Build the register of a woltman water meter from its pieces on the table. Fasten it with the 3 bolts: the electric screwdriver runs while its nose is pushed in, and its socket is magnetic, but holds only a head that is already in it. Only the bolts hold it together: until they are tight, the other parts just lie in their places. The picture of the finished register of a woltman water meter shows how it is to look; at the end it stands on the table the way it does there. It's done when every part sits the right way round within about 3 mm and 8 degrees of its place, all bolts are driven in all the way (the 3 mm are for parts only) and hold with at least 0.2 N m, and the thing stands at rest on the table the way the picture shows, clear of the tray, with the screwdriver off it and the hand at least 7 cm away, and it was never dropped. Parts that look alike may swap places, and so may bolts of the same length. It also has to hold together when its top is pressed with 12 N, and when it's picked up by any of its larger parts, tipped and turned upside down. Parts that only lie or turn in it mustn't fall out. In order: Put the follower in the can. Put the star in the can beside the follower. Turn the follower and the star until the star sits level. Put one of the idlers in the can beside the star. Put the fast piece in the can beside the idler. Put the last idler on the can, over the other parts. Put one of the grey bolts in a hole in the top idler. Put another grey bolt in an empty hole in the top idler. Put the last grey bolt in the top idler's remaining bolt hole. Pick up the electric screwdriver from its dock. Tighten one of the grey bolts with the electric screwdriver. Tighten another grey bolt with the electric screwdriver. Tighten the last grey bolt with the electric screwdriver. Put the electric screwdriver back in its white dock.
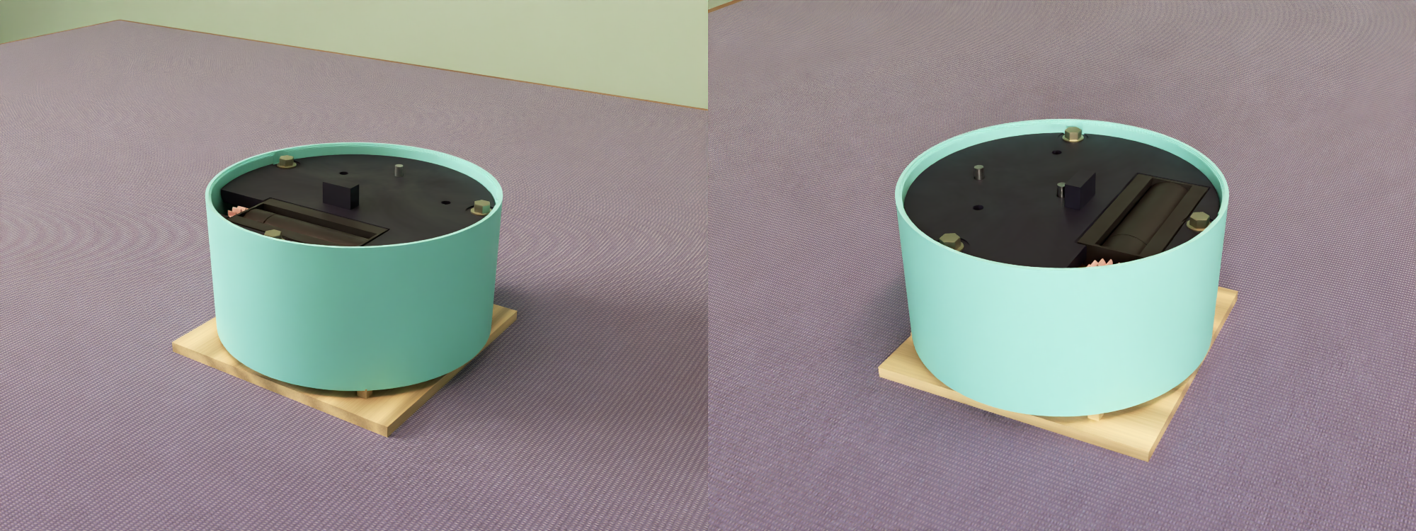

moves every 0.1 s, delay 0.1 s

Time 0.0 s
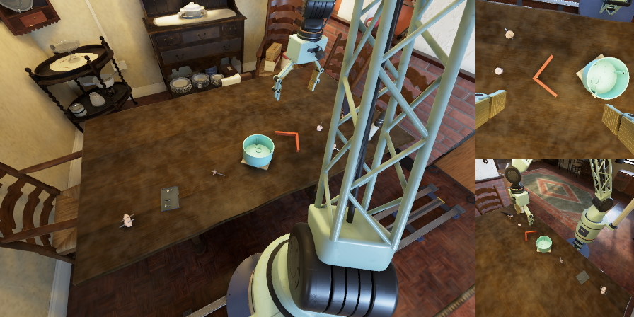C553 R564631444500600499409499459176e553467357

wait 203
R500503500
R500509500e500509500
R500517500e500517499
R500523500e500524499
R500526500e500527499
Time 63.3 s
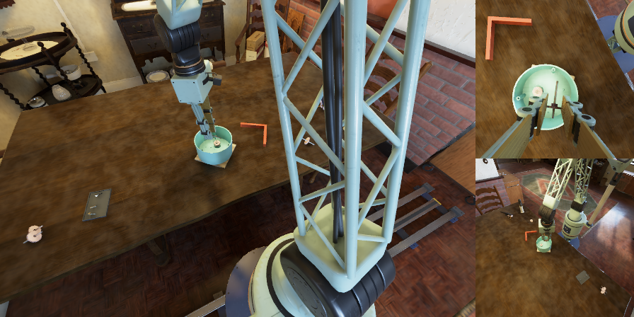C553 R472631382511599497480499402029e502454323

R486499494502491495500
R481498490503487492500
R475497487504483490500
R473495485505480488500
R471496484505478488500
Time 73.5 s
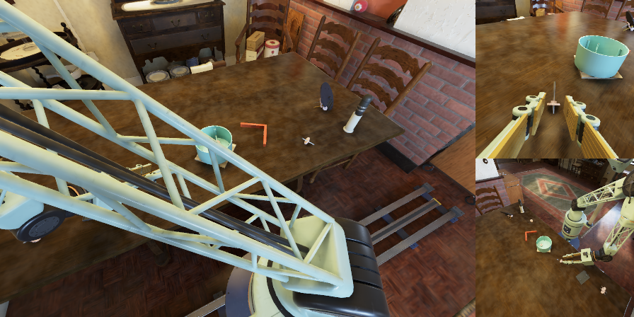C553 R416653351537559572588504452040e423491283

R506485511500527510500
R507487514500529510500
R507490514499530510500
R506492514499530510500
R506492514499530510500
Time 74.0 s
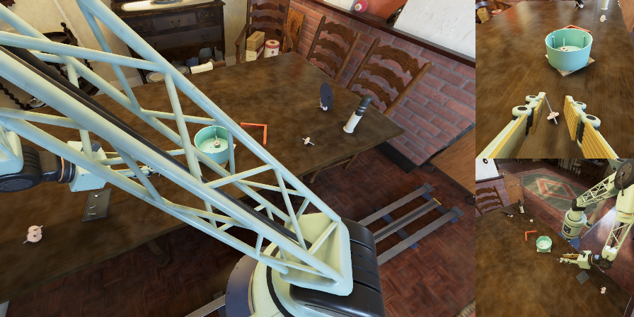C553 R419645355555568549553518417040e430486296

R506494514498530510500
R508495515496530509500
R508495515495530508500
R507496515495530508500
R506497514494531508500
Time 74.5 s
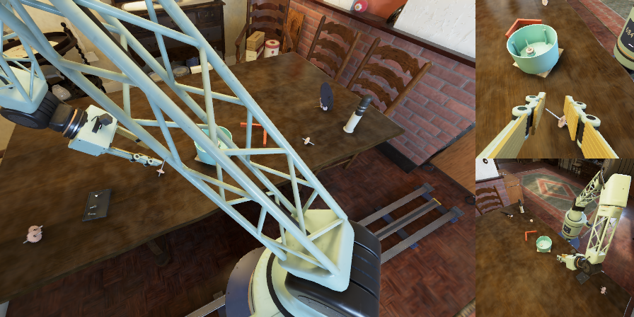C553 R422642362560579513498518402040e440485315

R506498514493531507500
R506500514492530506500
R506501514492530506500
R507502515491530506500
R508502514489530506500
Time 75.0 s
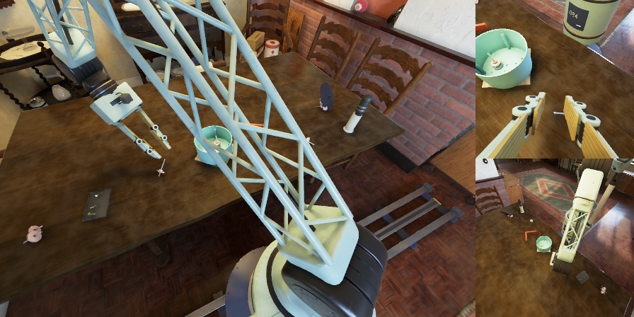C553 R424641369545585473444504417040e452487337

R506504515488530506500
R506505514487530505500
R506506514486529505500
R506507514486529505500
R506507514485529504500
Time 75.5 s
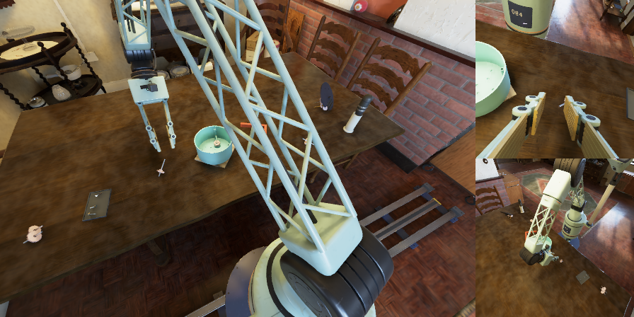C553 R427642376514578439410485459040e467494360

R505509514484528504500
R504510511486524504500
R503511505488520504500
R499511498490516503500
R497513494493511502500
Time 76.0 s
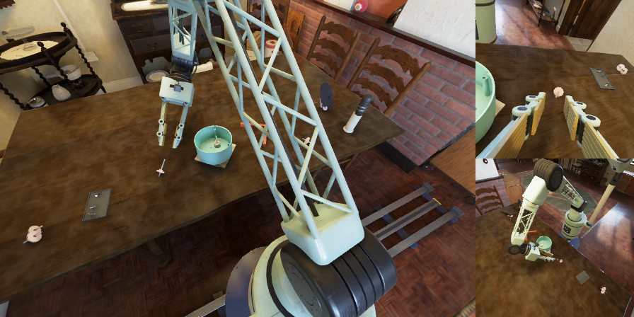C553 R428646382481563424403476504040e481504379

R496512489496506501500
R496511488499503501500
R497508489500501500500
R498505493
R499503497
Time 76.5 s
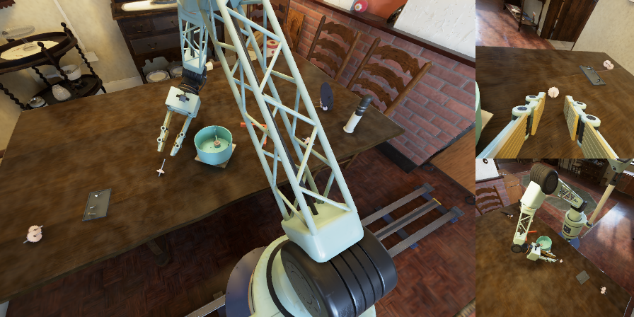C553 R426652378468555423406474520040e482508383

hold
hold
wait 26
R500501500500500500482
R499503497
R498506495
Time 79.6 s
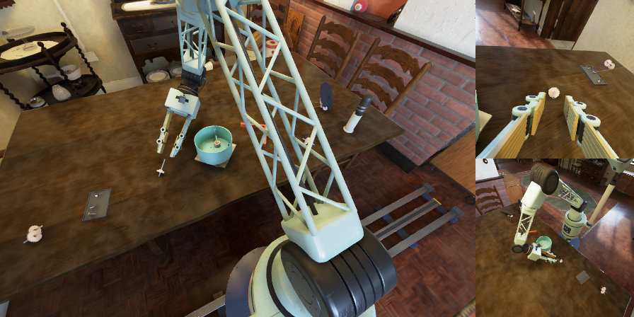C553 R426653377469555423405474520040e482508383

R497509492501500500500
R497510491
R497508490
R497507491
R498505493
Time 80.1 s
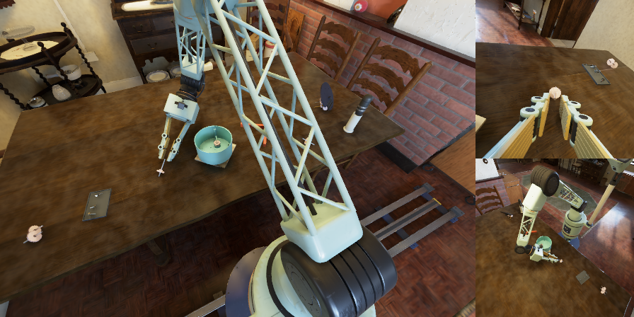C553 R424657373468555423406474520022e480509383

R498504496
R499501498
hold
R500500500500500500478
hold
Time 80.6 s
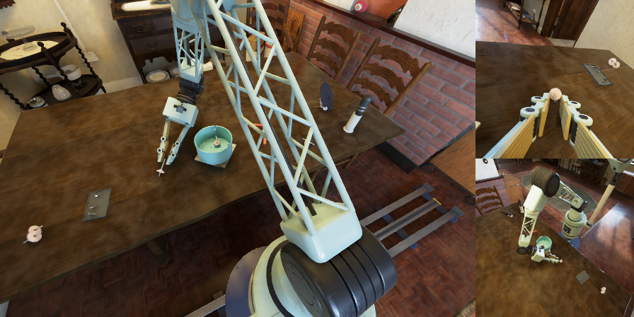C553 R423658371469556423405474520022e478510382

R500500500
hold
hold
hold
hold
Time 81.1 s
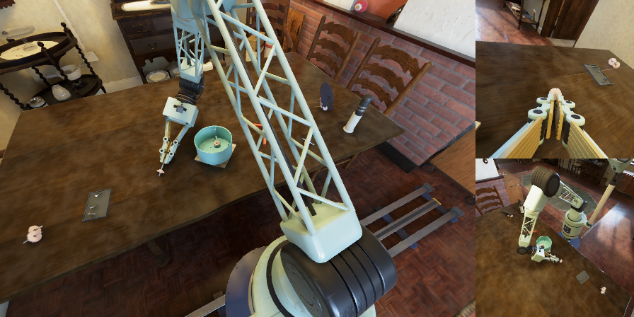C553 R423659371469556423405474520003e478510382

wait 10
R500499500
R500496500
R500491499501500501500
R501486499502499501500
R502480500504496502500
R504474502507493504500
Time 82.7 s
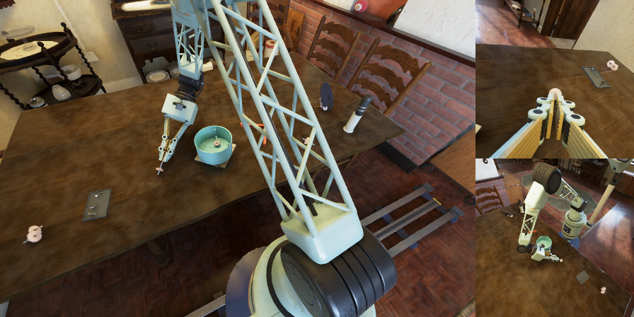C553 R424654370468557424406472519003e480506380

R508470502511489506500
R513470503515485508500
R515472503517482510500
R517473503519479510500
R516474504520477510500
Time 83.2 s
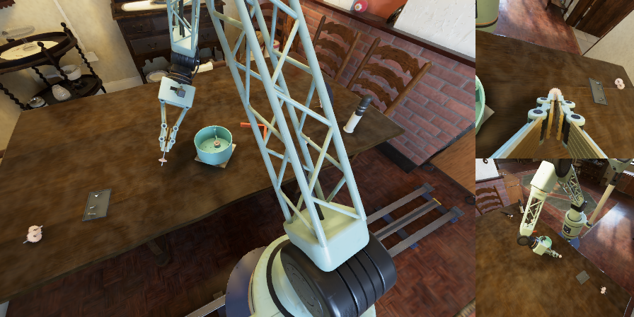C553 R430639372475570433411457487003e485488366

R515475505520476509500
R515476506519475508500
R517478505518474507500
R518481504518474507500
R517483504517473506500
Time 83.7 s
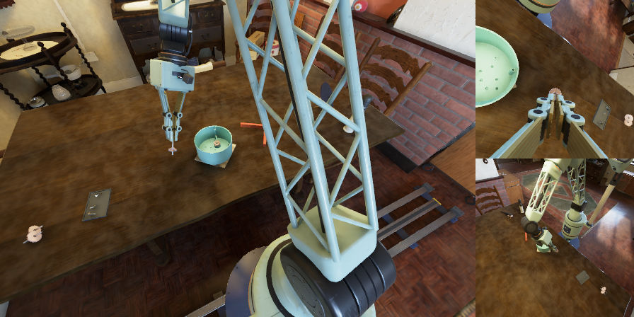C553 R439627374486587453437456436003e492469346

R517485504516473505500
R517487504516472504500
R518489504515471504500
R517491504514471503500
R516493505513471501500
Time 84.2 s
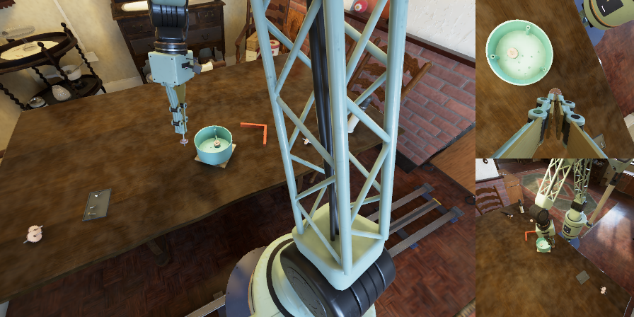C553 R448620377494597475483474405003e500457328

R517495505513470500500
R518496506512470500500
R518498505511470499500
R518501504510470498500
R518503504509470497500
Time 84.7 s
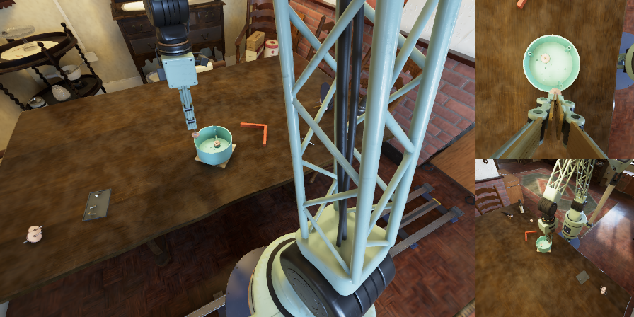C553 R458618380500600494538494408003e505451316

R518506505508469497500
R517508505507469496500
R516511504507471496500
R515514504506473496500
R513518503504477496500
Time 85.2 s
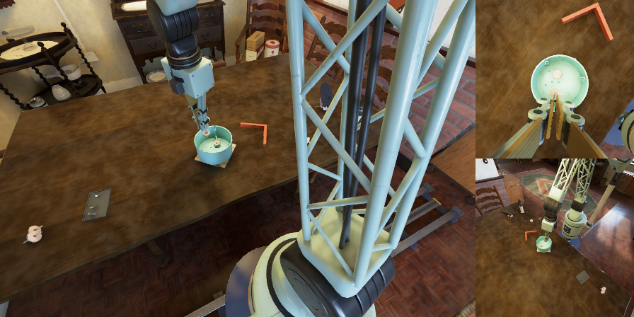C553 R467622382504600508581501442003e508448311

R511521502503482496500
R508522501502488497500
R505519500501493498500
R502515500501497499500
R501510500
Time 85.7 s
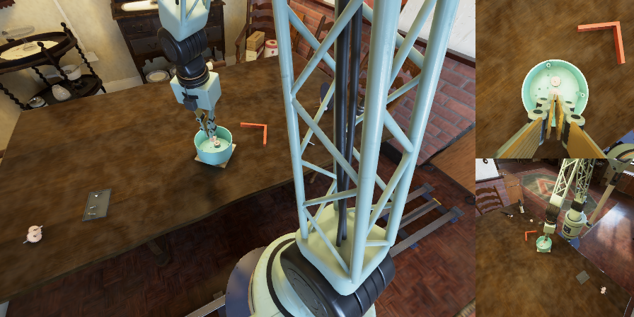C553 R472633384506599513594499465003e505451316

R501506500
R500503500
hold
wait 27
R500501500
R499504499500500501500
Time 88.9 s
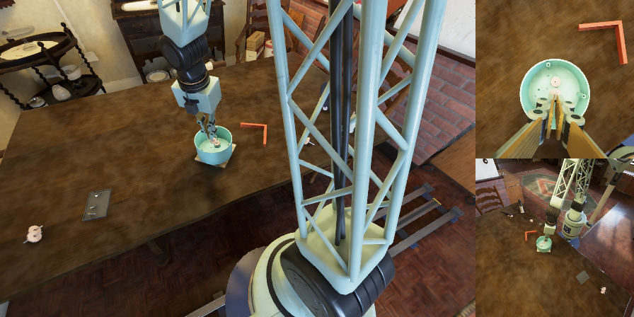C553 R472635384506599514594499465003e503452318

R499508499
R501513499500501501500
R502516500
R502516500
R501513500
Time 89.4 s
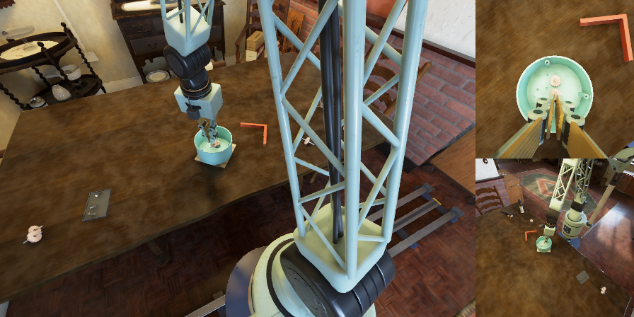C553 R472641383505599513593500464003e501454322

R502509500
R502504500
hold
R500500500
hold
hold
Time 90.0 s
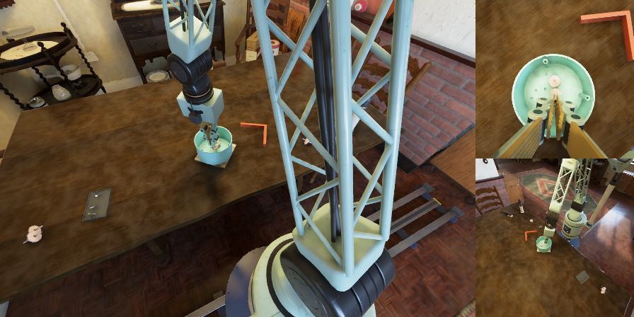C553 R473645383505599514593500464003e500456325

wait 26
R499503499
R499505499
R499506499
R500500500
hold
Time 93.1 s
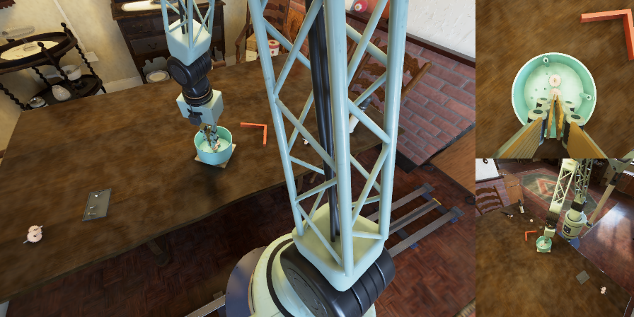C553 R472646383505599514593500464003e498457326

hold
R500500500
hold
hold
hold
hold
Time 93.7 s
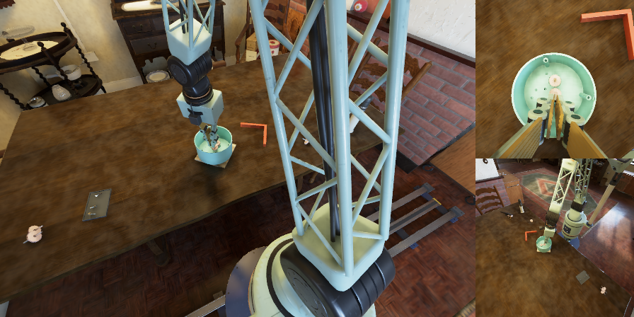C553 R473646383505599514593500464003e499456326

R499500501
R498501502
R498501502
R499501501
R500501500
R500501499
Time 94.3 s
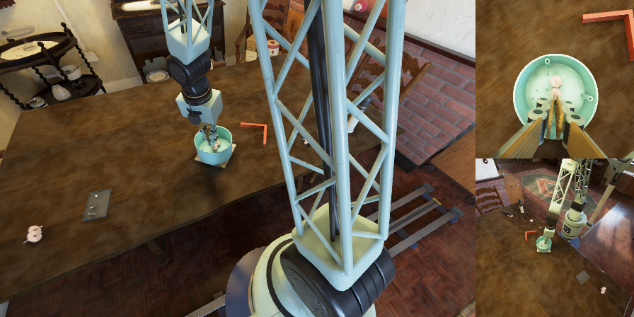C553 R472646384505599514593500464003e498457327

R500502499
R500502500
R500502501
hold
R499503501
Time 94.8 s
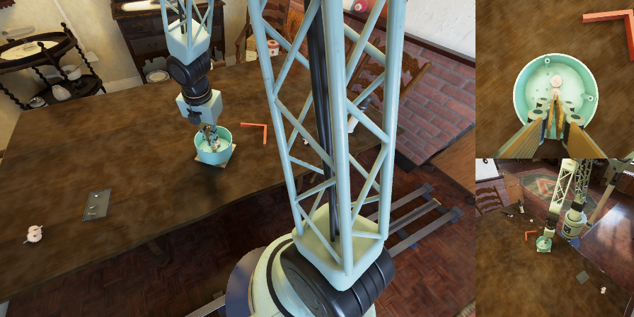C553 R472646384505599514593500464003e498457327

hold
R500503500
hold
hold
hold
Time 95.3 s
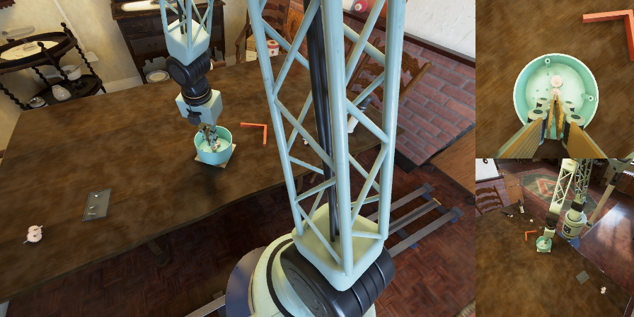C553 R472646384505599514593500464003e498457327

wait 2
R500502501499500501500
R500501501
R499501501
R499501500
R500501499
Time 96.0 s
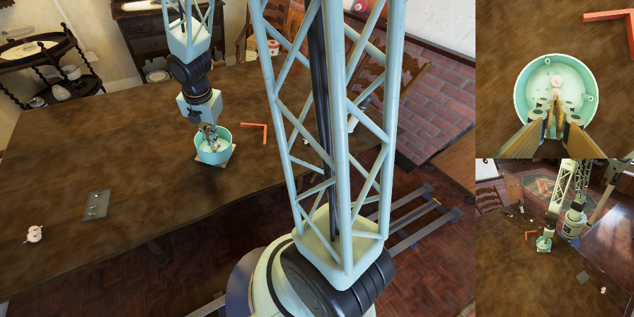C553 R472646384504599513593500464003e498457327

hold
R501501499
hold
R501501500
R501501501
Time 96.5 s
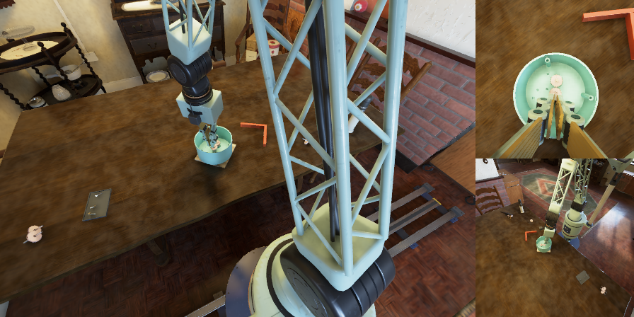C553 R472646383504599513593501464003e499457327

hold
R500501502
R499501502
hold
hold
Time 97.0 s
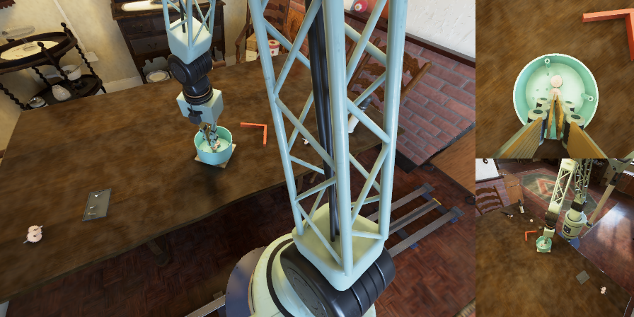C553 R472646384504599513593501464003e499457327

R500502500
R500502499
R500503499
hold
R500503500
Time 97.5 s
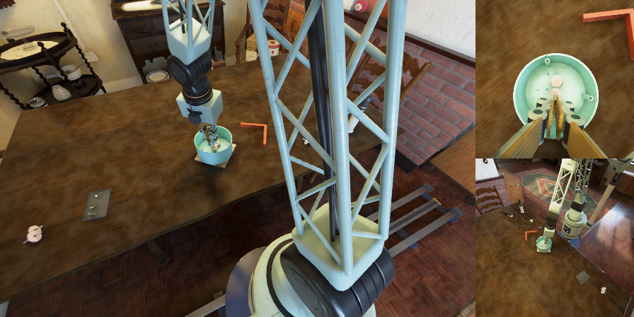C553 R472646384504599513593501464003e498457327

R500504500
hold
hold
hold
R500505501
hold
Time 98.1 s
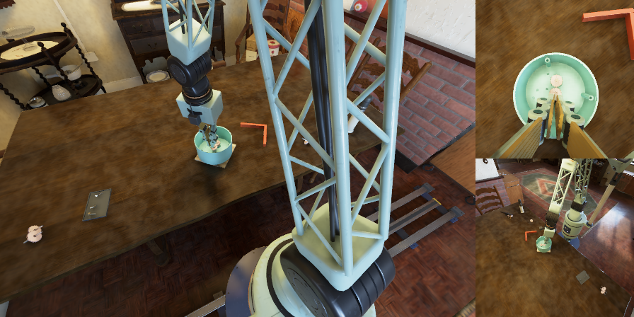C553 R472646384504599513593501464003e498457327

R500500500500500500500
hold
hold
hold
hold
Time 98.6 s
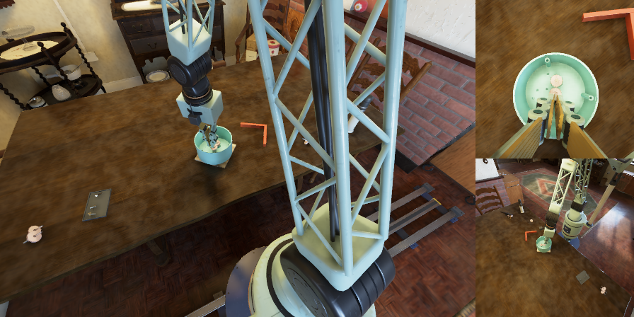C553 R472646383504599513593501464003e498457327

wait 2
R500499501
R500499502
R499499502
hold
R499500499
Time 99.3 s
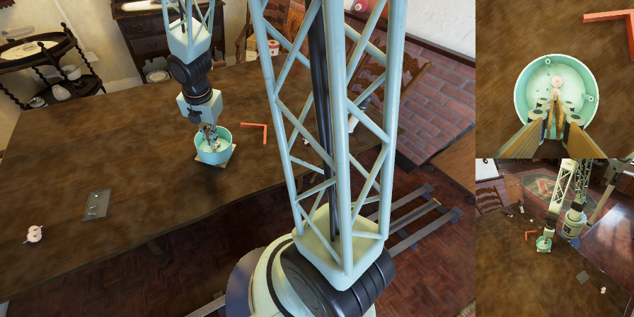C553 R472646384504599513593501464003e499457327

R499500499
R499500499
R500500499
R501500498
hold
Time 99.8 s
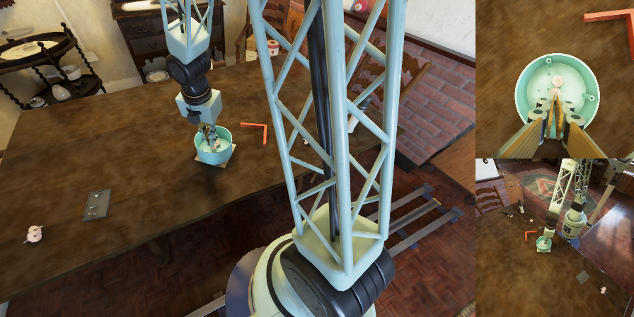C553 R471646384504599513593501464003e498457327

R502501500
R502501501
R502500501
R501499501
R501500502
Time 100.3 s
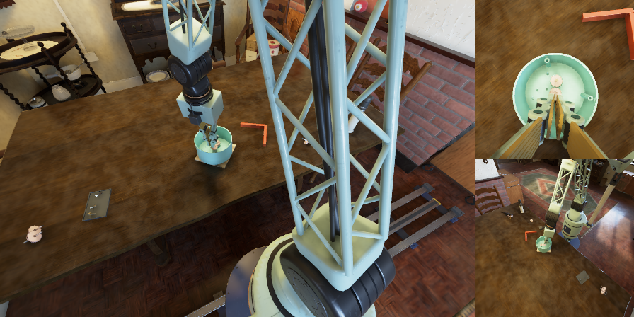C553 R472646383504599513593501464003e499457327

hold
R500500501
R499500501
R498500501
hold
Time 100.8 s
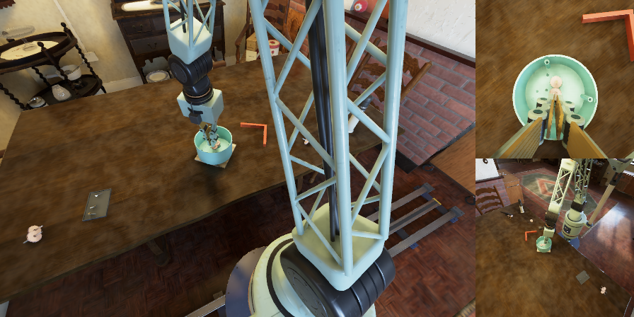C553 R472646384504599513593501464003e499457327

R499500499
hold
R500500498
hold
hold
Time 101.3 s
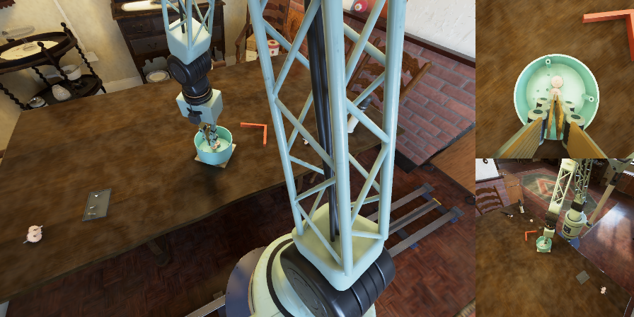C553 R472646384504599513593501464003e498457327

R501501500
R501502501
R500502501
R499502500
R500502500
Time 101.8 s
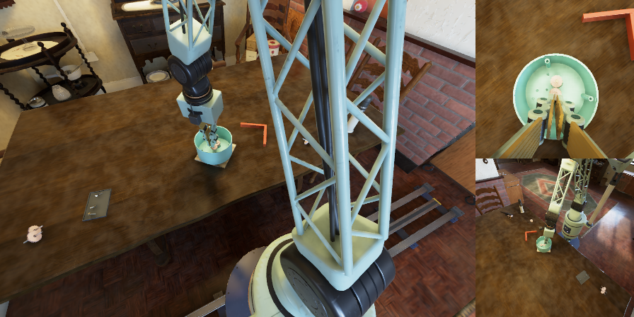C553 R472646384504599513593501464003e498457327

hold
hold
R500502500
hold
hold
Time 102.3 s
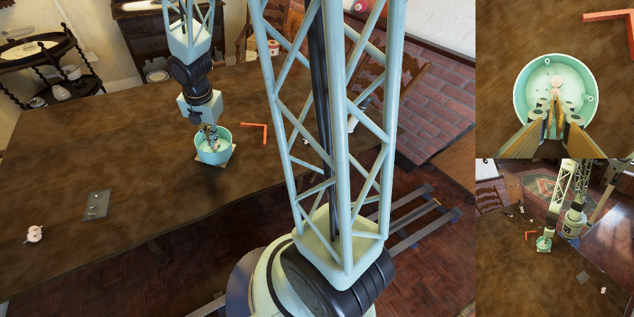C553 R472646384504599514593501464003e498457327

hold
hold
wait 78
R500502500500499500500
R500503501500498499500
hold
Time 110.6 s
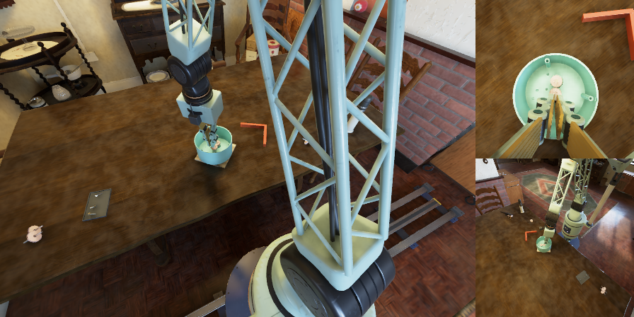C553 R472646384504599513593501464003e498457327

R500504501
R500505501
R500500500
hold
hold
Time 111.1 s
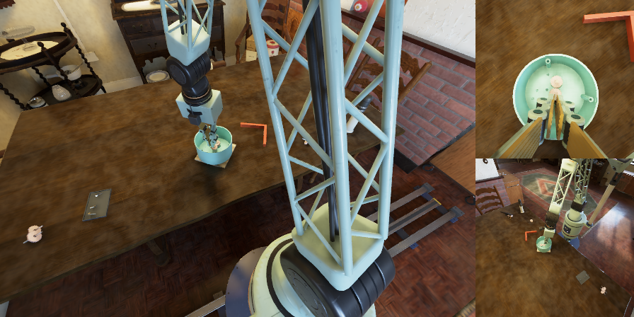C553 R472646384505599514594500465003e498457327

hold
R500500500
hold
hold
hold
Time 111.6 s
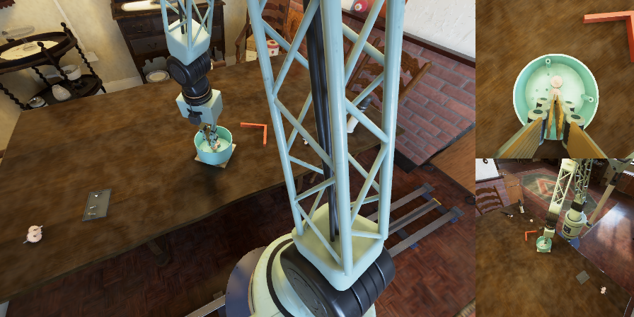C553 R472646384505599513594500465003e498457327

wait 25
R500499500
R501498500
R501497500
R500497500
R500498499
R502500497
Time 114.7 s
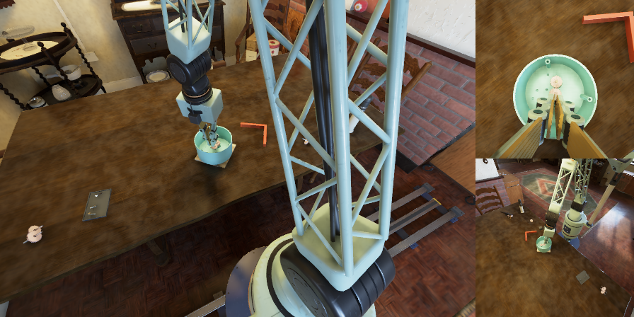C553 R472645384505599514594500465003e499456326

R502501497
R501501498
hold
R500501500
hold
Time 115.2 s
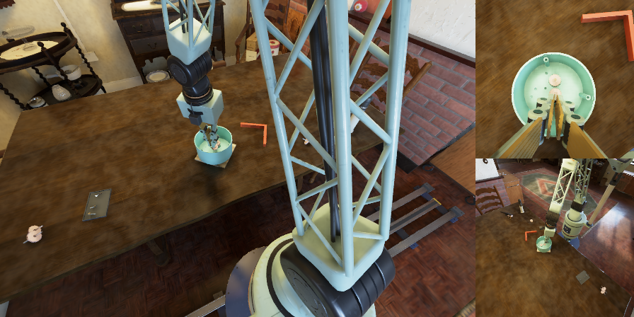C553 R473645383505599514594500465003e499456326

R500501501
hold
R500501500
hold
R500501500
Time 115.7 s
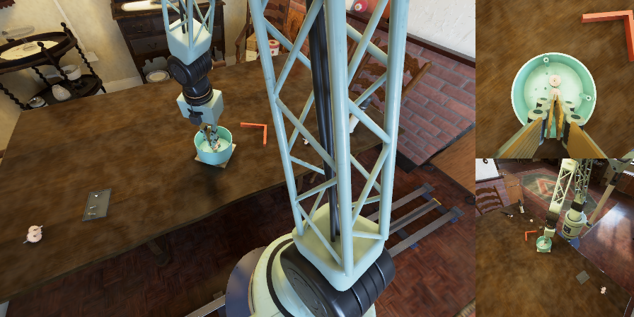C553 R473646383505599513594500465003e499456326

hold
R500501500
R500501500
R500502500
hold
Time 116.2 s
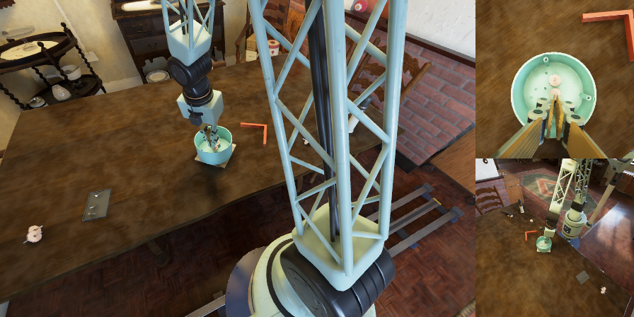C553 R473646383505599514594500465003e499457327

R500500500
hold
hold
hold
hold
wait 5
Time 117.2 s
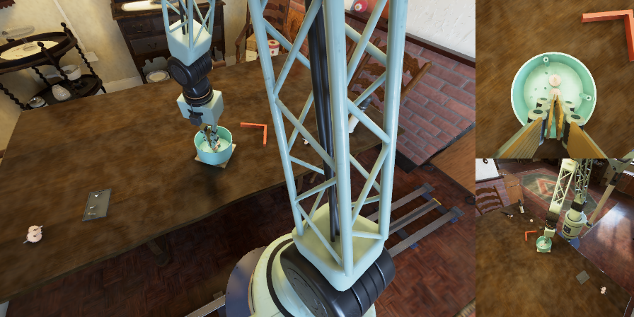C553 R473646383505599514594500465003e499457326

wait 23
R499501500501499500500
R498501500502499499500
R497501500502499499500
R497501500501499499500
hold
R500501501
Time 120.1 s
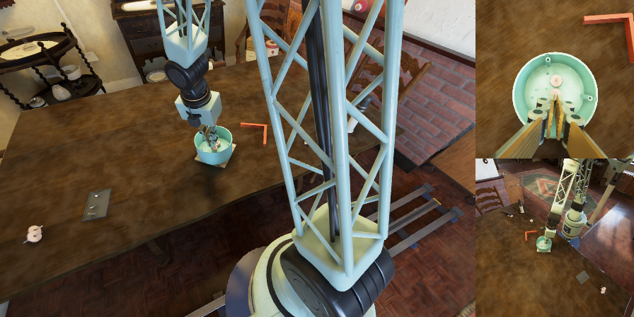C553 R472646383506599516594499467003e497457326

R500501501
hold
R499501500501500500500
hold
hold
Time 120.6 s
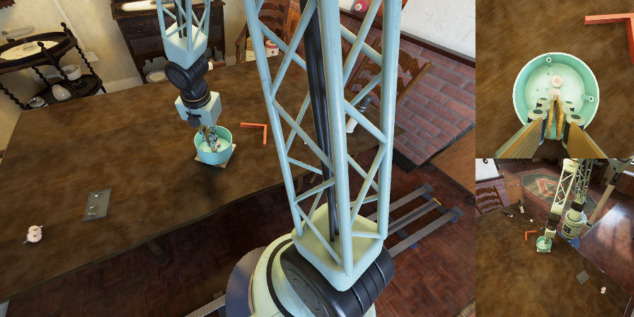C553 R472647383506598516594499467003e497457326

hold
R500501500
hold
R501501500
R501501499
